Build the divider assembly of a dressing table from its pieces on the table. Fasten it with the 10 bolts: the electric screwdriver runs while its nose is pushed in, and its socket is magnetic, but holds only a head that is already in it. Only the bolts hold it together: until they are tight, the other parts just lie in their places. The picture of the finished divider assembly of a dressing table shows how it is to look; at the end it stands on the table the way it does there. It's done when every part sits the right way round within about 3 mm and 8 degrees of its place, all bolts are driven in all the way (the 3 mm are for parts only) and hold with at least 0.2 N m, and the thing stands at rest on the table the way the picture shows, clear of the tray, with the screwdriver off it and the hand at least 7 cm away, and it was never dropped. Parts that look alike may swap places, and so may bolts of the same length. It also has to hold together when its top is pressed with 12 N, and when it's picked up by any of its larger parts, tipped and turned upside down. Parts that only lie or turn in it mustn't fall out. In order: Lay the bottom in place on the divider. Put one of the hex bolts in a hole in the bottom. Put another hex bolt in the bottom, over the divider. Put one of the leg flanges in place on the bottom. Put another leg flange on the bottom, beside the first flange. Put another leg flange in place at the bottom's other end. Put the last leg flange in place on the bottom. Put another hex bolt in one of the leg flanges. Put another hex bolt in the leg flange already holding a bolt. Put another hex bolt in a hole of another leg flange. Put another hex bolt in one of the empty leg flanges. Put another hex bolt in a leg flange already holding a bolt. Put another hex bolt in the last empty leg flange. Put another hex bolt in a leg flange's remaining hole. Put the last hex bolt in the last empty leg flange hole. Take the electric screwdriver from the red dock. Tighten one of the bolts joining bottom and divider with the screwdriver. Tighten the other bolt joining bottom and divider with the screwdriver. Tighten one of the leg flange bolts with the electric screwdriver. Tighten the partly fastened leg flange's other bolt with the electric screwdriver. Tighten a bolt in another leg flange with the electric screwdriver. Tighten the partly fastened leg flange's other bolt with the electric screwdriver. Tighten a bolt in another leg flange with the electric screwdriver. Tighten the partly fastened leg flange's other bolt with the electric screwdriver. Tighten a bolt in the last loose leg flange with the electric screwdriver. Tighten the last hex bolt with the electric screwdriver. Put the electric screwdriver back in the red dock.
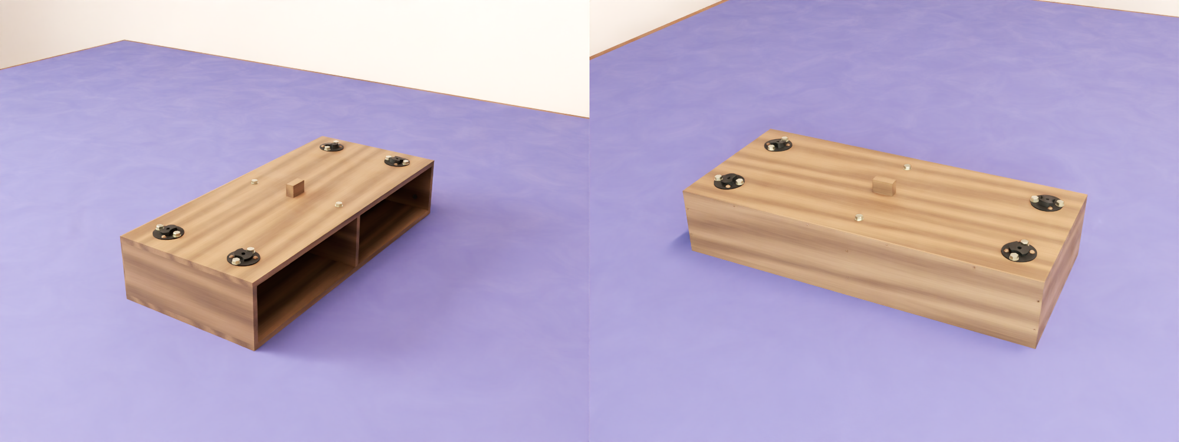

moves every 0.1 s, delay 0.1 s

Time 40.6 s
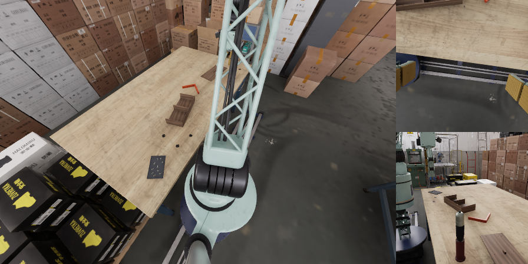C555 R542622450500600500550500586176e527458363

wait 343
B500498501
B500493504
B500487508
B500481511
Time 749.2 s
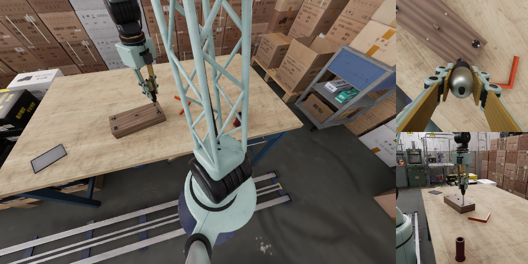C555 R437613389498600501550500586035e484443322

R500502501
R501500502499500501500
R502499504
R502499505498500502500
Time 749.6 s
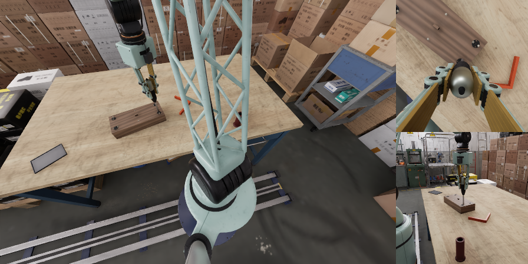C555 R437613390498600501550500586035e484443322

R503500506498500502500
R504501508497500502500
R505501510496500503500
R506502511495500503500
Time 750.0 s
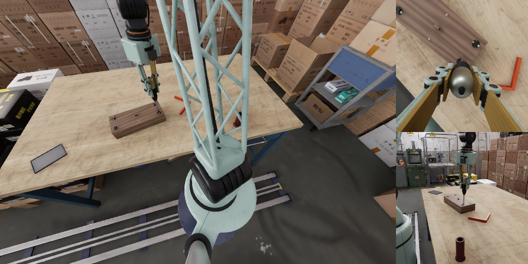C555 R439612392494600494550509586035e485444326

R506503511495500503500
R507503511496500503500
R507504511496500502500
R506504511496500502500
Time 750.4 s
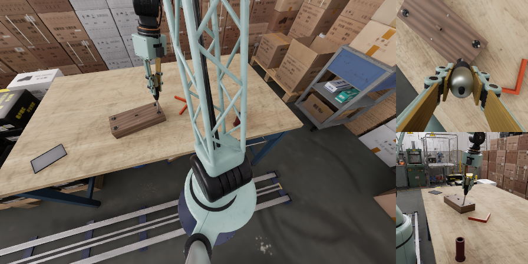C555 R441613397486597482548522585035e487447335

R506504511496500502500
R506505509496501502500
R506505509496501502500
R505504509496500502500
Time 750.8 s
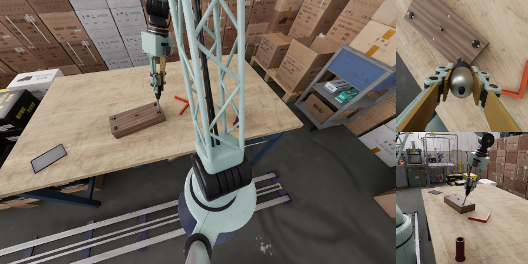C555 R444614401480594472547534581035e488451346

R505504508496499502500
R504504507497500502500
R504504506497500502500
R503504505497500501500
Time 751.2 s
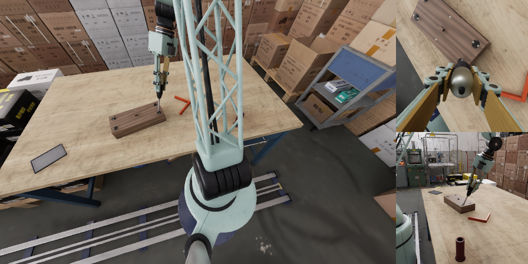C555 R446615404476590463544544578035e490455355

R502503503498500500500
R501502501499500500500
R501500500500500500500
hold
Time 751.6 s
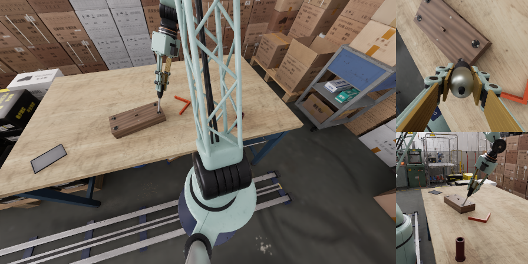C555 R447616406474588460543548576035e491458360

R500498499
R500496499
R500493499
R500492500499499500500
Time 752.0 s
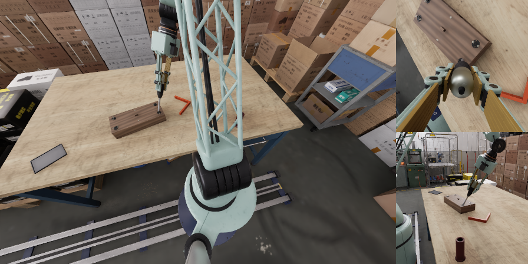C555 R447615405474588460544547576035e491457360

R500494501
hold
hold
hold
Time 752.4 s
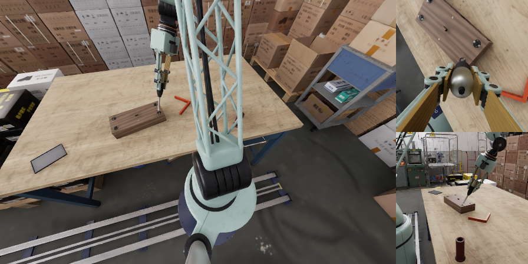C555 R447614406474588459543548576035e491457359

hold
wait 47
R499497498502500499500
R496494494504501498500
R494490489508501496500
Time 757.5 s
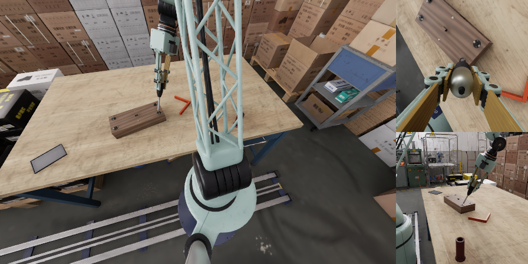C555 R446613405475588461543547577035e491457358

R493487484511500494500
R491486479513500492500
R489488477514500491500
R488491477514500491500
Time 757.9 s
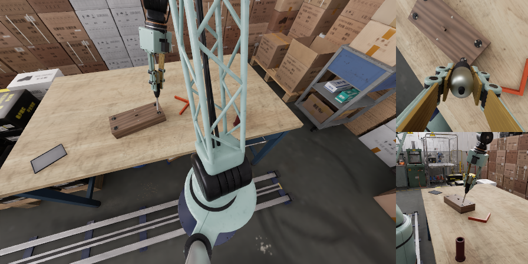C555 R443609398483596476548529583035e489449341

R489494477514500492500
R490497480511500494500
R492498483509500495500
R495499489505500497500
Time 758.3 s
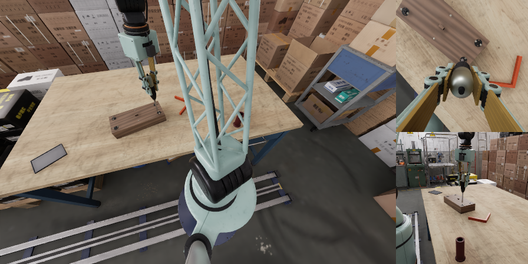C555 R438607389495600496550506586035e488442322

R497499492503500498500
R498499497
R499498498500500500500
hold
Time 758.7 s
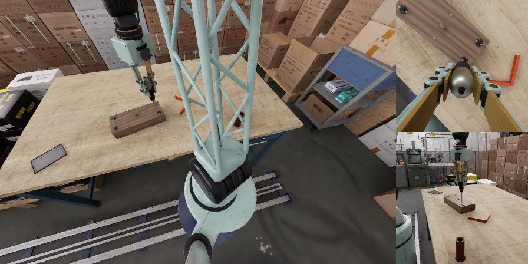C555 R437607386498600501550500586035e487441316

hold
hold
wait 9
R501500500
R505503498
